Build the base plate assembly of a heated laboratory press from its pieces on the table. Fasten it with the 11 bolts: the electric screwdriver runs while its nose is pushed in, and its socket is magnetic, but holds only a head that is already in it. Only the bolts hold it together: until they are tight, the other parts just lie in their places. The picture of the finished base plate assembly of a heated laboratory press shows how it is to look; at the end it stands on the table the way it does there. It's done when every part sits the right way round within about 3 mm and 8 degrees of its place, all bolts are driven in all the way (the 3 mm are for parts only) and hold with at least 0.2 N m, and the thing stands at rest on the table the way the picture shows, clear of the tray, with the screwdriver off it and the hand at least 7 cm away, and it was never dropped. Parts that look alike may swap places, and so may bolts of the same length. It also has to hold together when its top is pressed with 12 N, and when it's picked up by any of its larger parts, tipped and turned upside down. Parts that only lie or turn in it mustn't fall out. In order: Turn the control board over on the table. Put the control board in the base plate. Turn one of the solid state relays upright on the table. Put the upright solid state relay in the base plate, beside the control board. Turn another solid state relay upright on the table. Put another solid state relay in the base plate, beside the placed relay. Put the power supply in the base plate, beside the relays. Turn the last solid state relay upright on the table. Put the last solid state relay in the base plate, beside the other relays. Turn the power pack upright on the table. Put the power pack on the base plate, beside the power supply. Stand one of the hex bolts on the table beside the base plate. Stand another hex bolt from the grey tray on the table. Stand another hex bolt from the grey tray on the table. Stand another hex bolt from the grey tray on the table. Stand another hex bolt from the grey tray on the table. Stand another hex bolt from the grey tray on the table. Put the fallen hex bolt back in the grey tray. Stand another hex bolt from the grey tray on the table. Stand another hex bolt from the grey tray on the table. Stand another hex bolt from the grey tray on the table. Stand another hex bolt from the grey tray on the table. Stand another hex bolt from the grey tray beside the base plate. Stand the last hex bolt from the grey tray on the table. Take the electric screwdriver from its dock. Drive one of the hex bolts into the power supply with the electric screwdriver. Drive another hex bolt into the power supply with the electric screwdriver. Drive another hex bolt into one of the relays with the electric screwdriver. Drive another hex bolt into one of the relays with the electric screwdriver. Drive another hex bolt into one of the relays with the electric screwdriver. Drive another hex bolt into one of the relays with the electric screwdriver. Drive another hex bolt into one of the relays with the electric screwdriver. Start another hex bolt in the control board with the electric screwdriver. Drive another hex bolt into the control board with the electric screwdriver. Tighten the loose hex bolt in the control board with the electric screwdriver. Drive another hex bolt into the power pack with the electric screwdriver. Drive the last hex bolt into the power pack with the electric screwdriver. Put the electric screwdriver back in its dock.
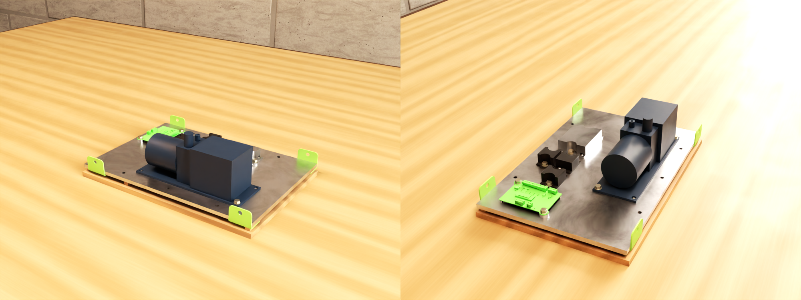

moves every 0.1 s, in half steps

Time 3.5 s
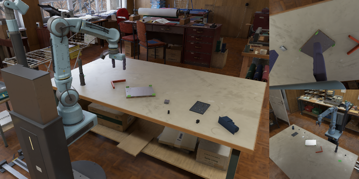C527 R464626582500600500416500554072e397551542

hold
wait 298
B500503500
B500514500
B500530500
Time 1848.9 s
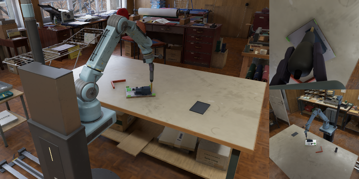C527 R529644614525597493474500403034e475553561

R504442501
R504446501
R504460501
R502476499
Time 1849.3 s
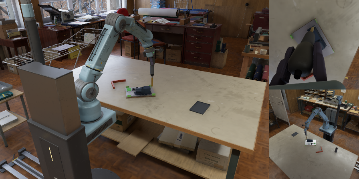C527 R530633614524597493474500403034e472551558

R500488500
hold
hold
hold
hold
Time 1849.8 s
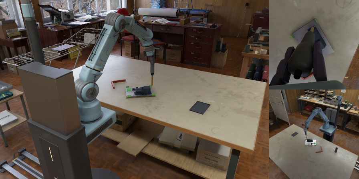C527 R530632614525597493474500403034e472550558

hold
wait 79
R494494502500498500500
R487486507500496500500
R469478513500490500500
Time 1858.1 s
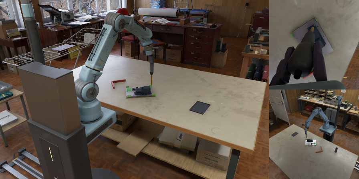C527 R528630615525597494477500403034e471550558

R447472523500484500500
R430472531500478500500
R425476533500476500500
R419482535500474500500
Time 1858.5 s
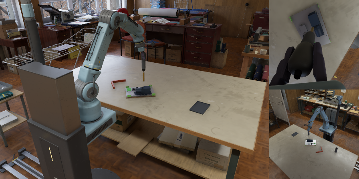C527 R513625622525597497493499400034e464546557

R418484538502474499500
R416488539500474500500
R414490537501472502500
R417492536501474502500
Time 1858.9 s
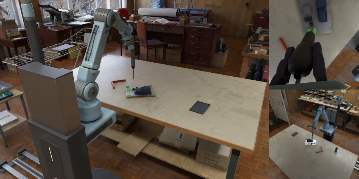C527 R494623630525597503514500401034e457544557

R416490539500474500500
R414490539500474500500
R415492537500474500500
R415494537502472499500
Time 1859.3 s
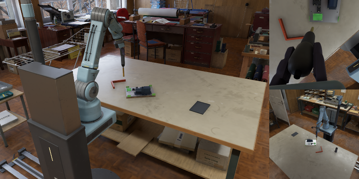C527 R478622637524597507531499405034e452543559

R416496539502472499500
R414496537501472502500
R415496537501474502500
R415496537500474500500
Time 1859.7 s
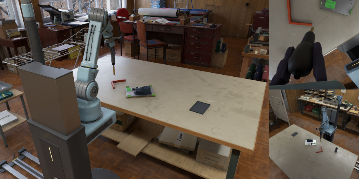C527 R457621647522597513552500415034e448544563

R414496537500472500500
R415498537500472500500
R417498536500474500500
R415498537501474502500
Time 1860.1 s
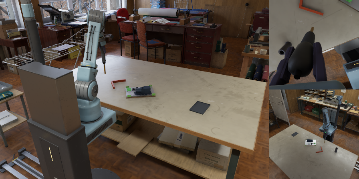C527 R439621655519597517569499428034e444547569

R415500537501472502500
R415500537500472500500
R417500536502474499500
R415502537503474501500
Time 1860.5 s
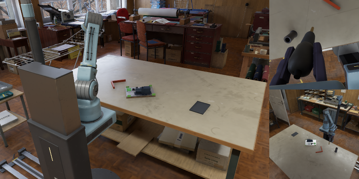C527 R422621662515597520581499441034e439551577

R415502537500474500500
R416504539500472500500
R416504539500472500500
R417506536501474502500
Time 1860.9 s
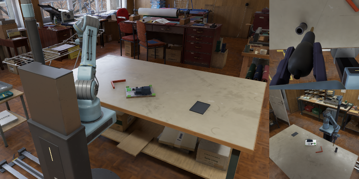C527 R401623672510597523592499462034e431558586

R423510534501476502500
R438510529500480500500
R458508519500486500500
R477506508
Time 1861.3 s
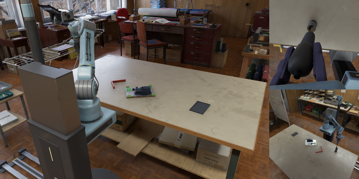C527 R389625677507597524597499474034e424565593

R492500503
R498498501500498500500
hold
hold
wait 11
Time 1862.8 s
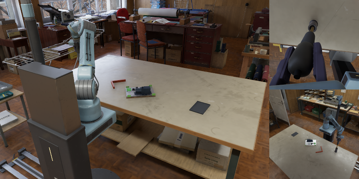C527 R389625678507597524597499475034e424565594

R499500498
R497502499
R495508498
R494518496
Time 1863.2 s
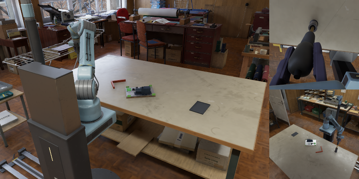C527 R388627677507597524597499475034e424566594

R497528497
R497536499
R497544499e508516510
R499546498
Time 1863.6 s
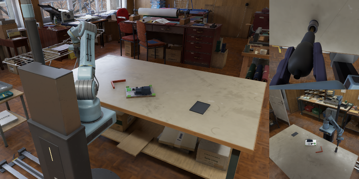C527 R388636677507597524597499475034e424568596

R500544500
R500544500
R499546498
R501542497
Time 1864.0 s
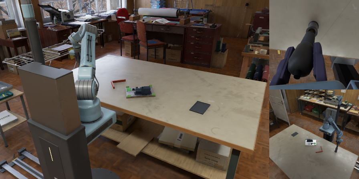C527 R388646677507597524597499475034e425571598

R499532498
R500522500
R500510500
hold
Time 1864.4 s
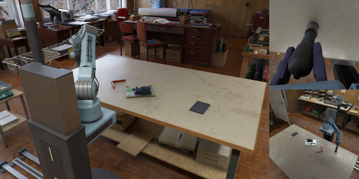C527 R388651677507597524597499475034e425573600

R500500500501500502500
hold
R499498498
hold
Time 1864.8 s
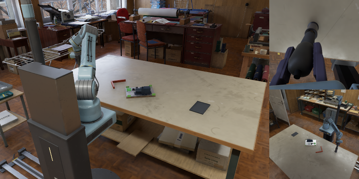C527 R388651677507597524597500475034e425573600

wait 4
R500500500
R500502500
R498504501
R497506499
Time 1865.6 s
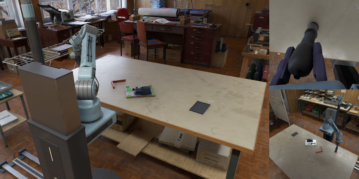C527 R388651677507597524597500475034e425573600

R500498500
hold
hold
hold
R497498499
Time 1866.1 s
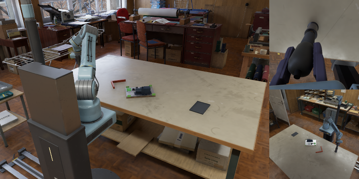C527 R388651677507597524597500475034e425573600

hold
hold
hold
hold
R498500501500500500514
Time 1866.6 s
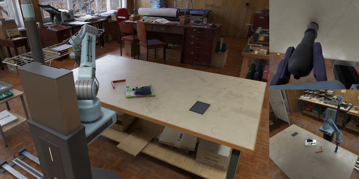C527 R388651677507597524597499475034e425573600

R498500501500500500512
hold
R502502499
hold
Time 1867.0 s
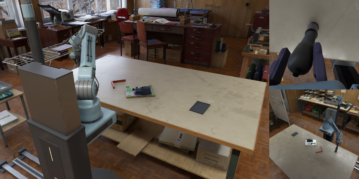C527 R388651677507597525597499475047e425573600

R502498499
R504494499
R506480498
R504466499
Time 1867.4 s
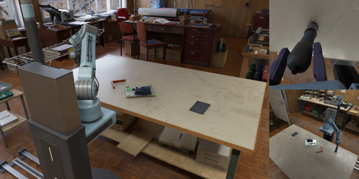C527 R388650677507597524597499475047e425572599

R502448499
R500438500
R500436500
R500442500
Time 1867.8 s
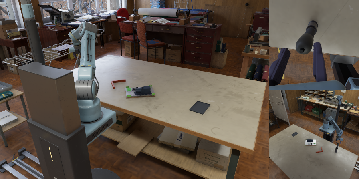C527 R389639677507597525597499475047e425568596

R500456500
R500474500
R498488501
hold
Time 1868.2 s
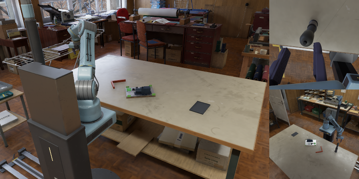C527 R389630676507597524597499475047e425566594

R500500500
hold
hold
hold
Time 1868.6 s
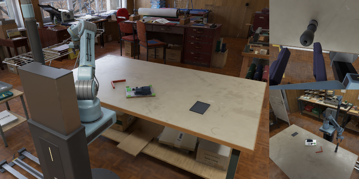C527 R389630676507597524597499475047e425566594

hold
hold
hold
hold
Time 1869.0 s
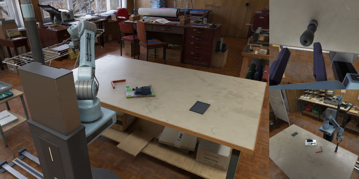C527 R389630676507597524597499475047e425566594

done
